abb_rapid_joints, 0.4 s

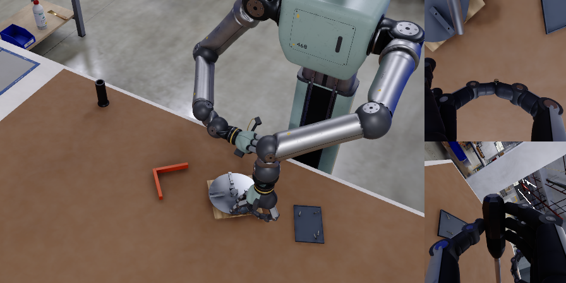R joints -1 37 -26 108 -49 27 44, 382 -7 191, 9 100 0, 42 -4 91, 23, tips 0 -21 145, 23 20 146, 0 19 146, -23 19 147. L joints 87 8 -105 67 -74 3 59, 591 37 132, 0 0 -100, 3 100 0, 0, tips 0 8 129, 23 -84 142, 0 -6 131, -23 -84 142. Torso joints 789. Base. Camera 1499 333 1477, -61 -32 -73, -48 88 2
T_ROB_R: MoveAbsJ [-1.3,37.5,-25.8,107.7,-48.6,26.8,44.4], vmax, fine, tool0;
T_ROB_R: g_MoveTo 22.7;
T_ROB_R: Set_thumb [0.0,-21.1,144.9];
T_ROB_R: Set_index [23.0,19.6,146.3];
T_ROB_R: Set_middle [0.0,19.3,145.9];
T_ROB_R: Set_ring [-23.0,18.7,146.6];
T_ROB_L: MoveAbsJ [87.1,7.7,-105.3,67.2,-74.3,3.0,58.8], vmax, fine, tool0;
T_ROB_L: g_MoveTo 0.0;
T_ROB_L: Set_thumb [0.0,8.3,128.9];
T_ROB_L: Set_index [23.0,-84.5,141.6];
T_ROB_L: Set_middle [0.0,-5.5,130.8];
T_ROB_L: Set_ring [-23.0,-84.3,142.0];
Set_torso [789.3];
Set_base [0.0,0.0,0.0];

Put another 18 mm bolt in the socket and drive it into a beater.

T_ROB_R: MoveAbsJ [3.2,34.8,-35.0,100.5,-45.3,27.1,18.2], vmax, fine, tool0;
T_ROB_R: g_MoveTo 7.6;
T_ROB_R: Set_thumb [0.0,5.2,133.7];
T_ROB_R: Set_index [23.0,2.6,140.3];
T_ROB_R: Set_middle [0.0,5.4,141.0];
T_ROB_R: Set_ring [-23.0,4.7,142.6];
T_ROB_L: MoveAbsJ [88.7,7.4,-107.3,69.4,-73.2,4.6,61.4], vmax, fine, tool0;
T_ROB_L: Set_thumb [0.0,5.6,127.4];
T_ROB_L: Set_middle [0.0,-1.2,128.5];
T_ROB_L: Set_ring [-23.0,-84.0,142.1];
Set_torso [784.6];
Set_base [0.1,0.1,0.0];
